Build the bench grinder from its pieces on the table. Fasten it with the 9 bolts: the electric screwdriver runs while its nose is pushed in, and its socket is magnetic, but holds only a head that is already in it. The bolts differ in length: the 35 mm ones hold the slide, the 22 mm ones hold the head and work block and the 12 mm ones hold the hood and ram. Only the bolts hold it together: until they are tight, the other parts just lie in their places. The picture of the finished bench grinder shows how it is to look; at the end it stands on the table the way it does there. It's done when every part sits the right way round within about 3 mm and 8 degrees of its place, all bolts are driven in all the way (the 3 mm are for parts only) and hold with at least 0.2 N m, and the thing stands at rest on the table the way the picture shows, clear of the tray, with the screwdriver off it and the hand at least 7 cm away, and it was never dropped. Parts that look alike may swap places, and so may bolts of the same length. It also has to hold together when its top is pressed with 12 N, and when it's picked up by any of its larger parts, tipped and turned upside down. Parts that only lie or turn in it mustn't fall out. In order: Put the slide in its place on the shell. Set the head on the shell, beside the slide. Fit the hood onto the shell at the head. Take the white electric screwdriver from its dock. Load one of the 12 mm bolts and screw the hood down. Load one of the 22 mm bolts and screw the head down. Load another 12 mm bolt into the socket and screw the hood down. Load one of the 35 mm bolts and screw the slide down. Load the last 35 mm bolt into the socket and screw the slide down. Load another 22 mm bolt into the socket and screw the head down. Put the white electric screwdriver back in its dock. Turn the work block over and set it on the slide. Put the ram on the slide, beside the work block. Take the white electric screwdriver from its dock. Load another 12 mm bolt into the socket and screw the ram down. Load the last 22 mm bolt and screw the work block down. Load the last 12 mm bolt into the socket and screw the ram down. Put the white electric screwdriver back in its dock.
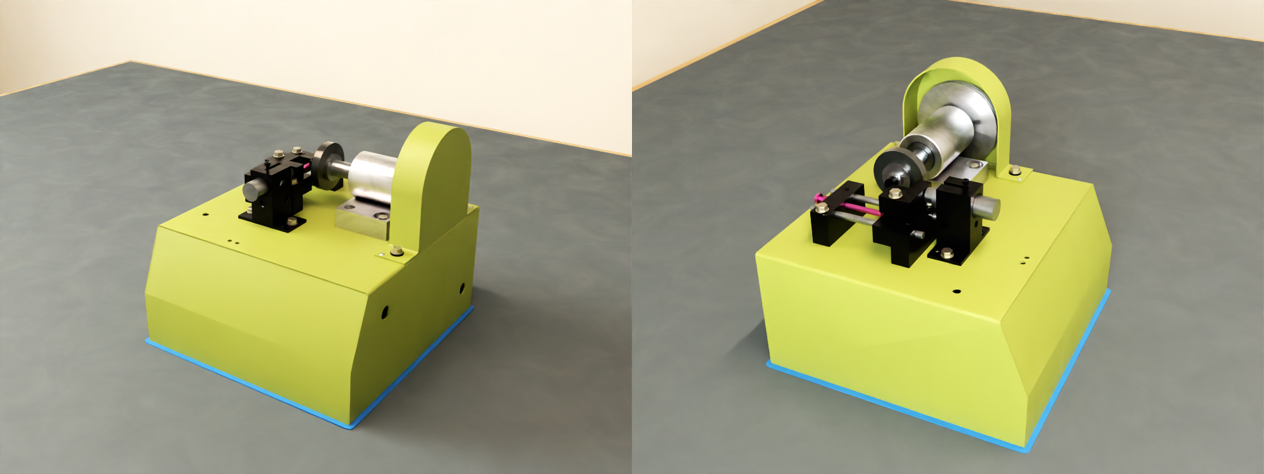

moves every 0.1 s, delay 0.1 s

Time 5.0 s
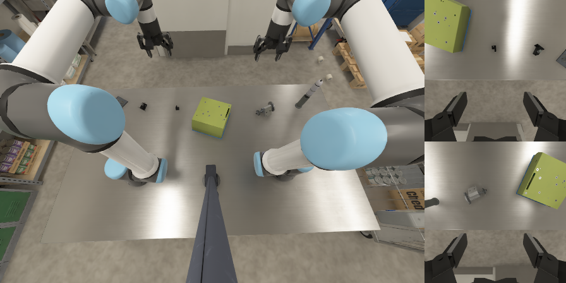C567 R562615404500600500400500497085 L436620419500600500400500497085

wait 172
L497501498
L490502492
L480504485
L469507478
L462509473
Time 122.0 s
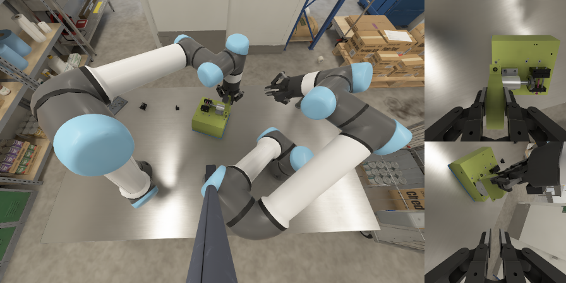C567 R561622366450571550460430559013 L520650372499600500405500533025

L500523500
L500522500
L500518500
L500513500
hold
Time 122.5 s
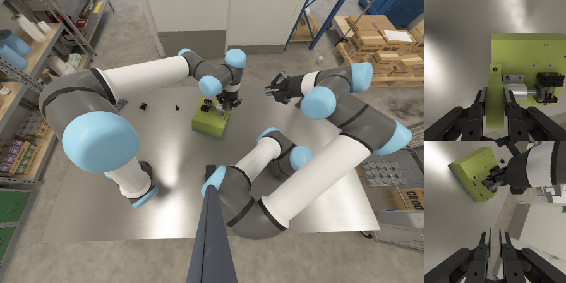C567 R561622366450571550460430559013 L520662372499600500405499533025

L500501500
hold
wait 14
L499501500
L499503500
L499504500
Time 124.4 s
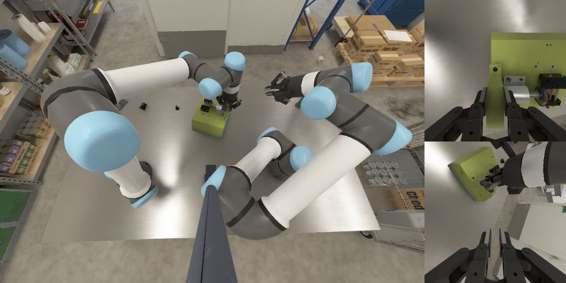C567 R561622366450571550460430559013 L520664372499600500405499533025

L499504500
L499503501
L499503500
L499503500
L500502500
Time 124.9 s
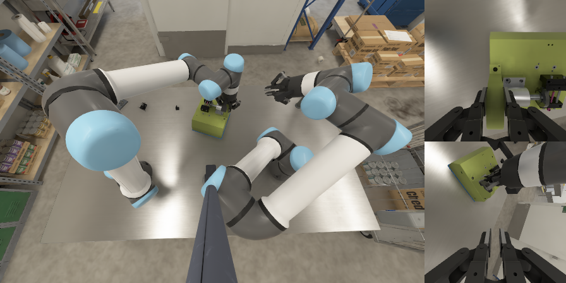C567 R561622366450571550460430559013 L519666373500600500405500532025

L500502500
L500502500
L500502500
L500503500
hold
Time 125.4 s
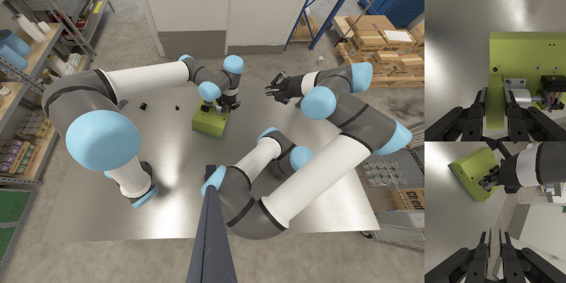C567 R561622366450571550460430559013 L519667372500600501406500533025

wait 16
L500503500500500500514
L500503500500500500510
hold
hold
L500500500
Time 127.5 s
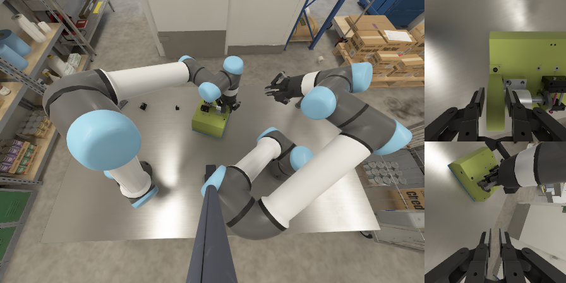C567 R561622366450571550460430559013 L519668372500600501406500533035

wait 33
R505501503500497499540 L500494500
R515502507500492496540 L500484500
R526503513501487493533 L500471500
R536504519501482490500 L499459500
R543505522501478488500 L488462503499497500500
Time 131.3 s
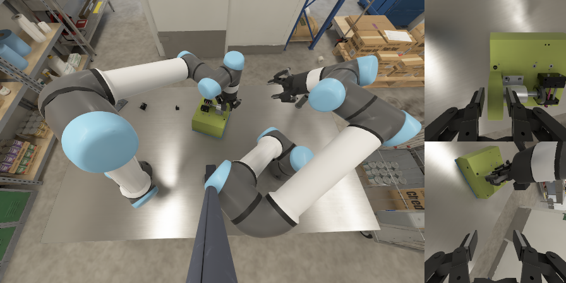C567 R567623369449574545450432554056 L519661372500600501406500533035

R546506522501476487500 L468478508499493501500
R548506523501476486500 L453494511500491501500
R547506524501476486500 L450504511500490500500
R548507524501475486500 L449509511500490500475
R549507524501475485500 L448511511500490501500
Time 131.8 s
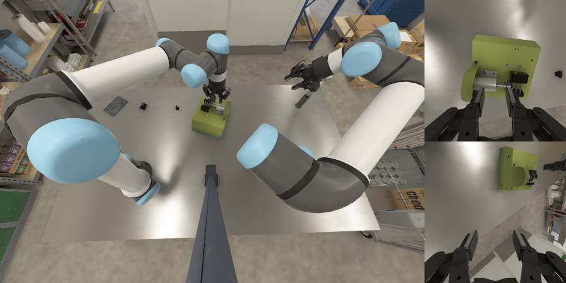C567 R595626382453586521415450517056 L499652377500600500402500519035

R548506524501476485500 L449511510500490501500
R549506524501476486500 L449511511500490501500
R548506523501476486500 L450510511500490501500
R549506524502476485500 L449510511500489501500
R550506525502475485500 L448510511500489501500
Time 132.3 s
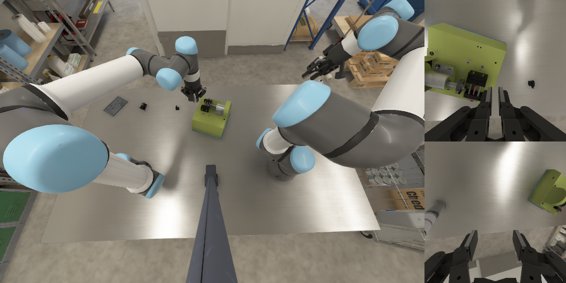C567 R619629394468595506407470478056 L473657383500600500400500502010

R549506524501476486500 L449510511500490501500
R548507524501477486500 L449510512501490501500
R546509523502477486500 L449510512501490501500
R538513519501481488500 L449511511500490501500
R528518514501486491500 L448510512500490501500
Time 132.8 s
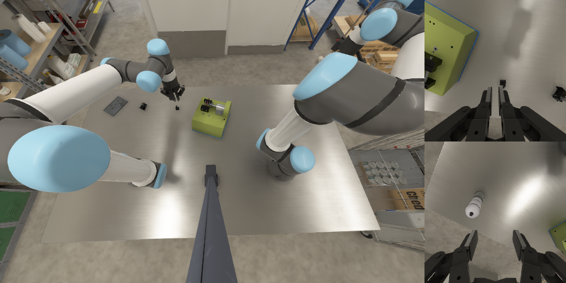C567 R648634408493600499424494435057 L442663390500600500402500480010

R516520509501492494500 L449510511500490501500
R506518503 L449510511500490501500
R501512500 L449510511500490501500
L449511511500490501500
R500500500 L449511511501490501500
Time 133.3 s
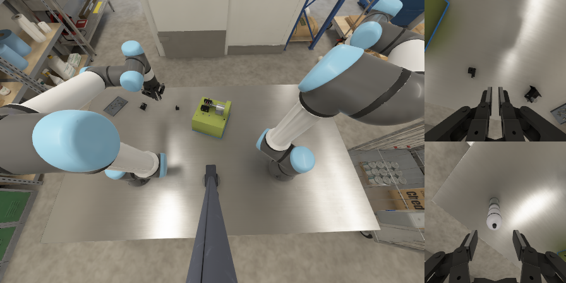C567 R654643411499600499431499428057 L417668395501600500407500464010

L449511511501490501500
L450511511500490501500
L450511512500490501500
L448511512500490501500
L448511512500490501500
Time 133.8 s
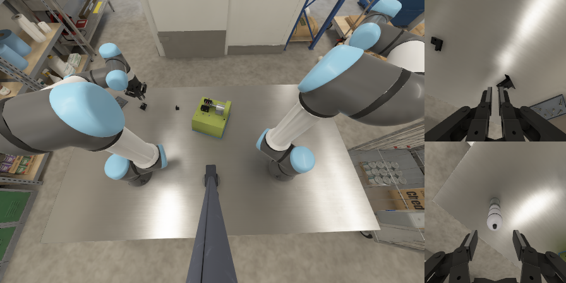C567 R654643411500600500431500428057 L389674401501600500416501446010

L449512512500490501500
L450511512500490501500
L450511511500490501500
L450510512500490501500
L450510512500489501500
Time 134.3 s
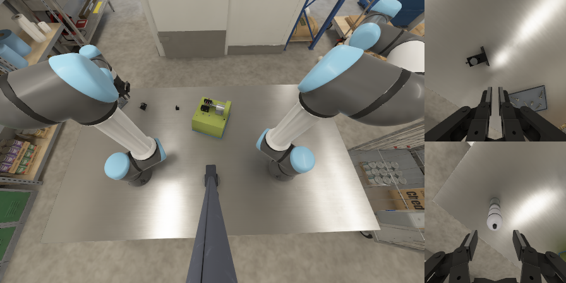C567 R654643411500600500431500428057 L358681408501600500429500430010

L451509512501490501500
L451510511501491501500
L453510510500491501500
L459508509500492501500
L465506508500493501500
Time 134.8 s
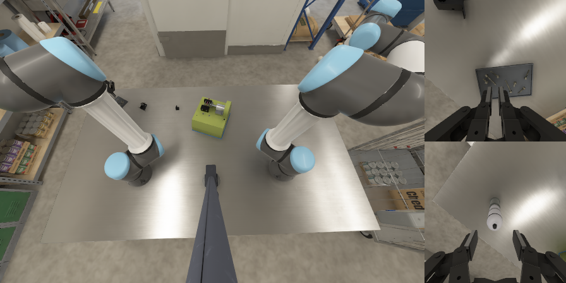C567 R654643411500600500431500428057 L334685414500600500442500419010

L473505506500494501500
L480504504501496500500
L487503503501498500500
hold
hold
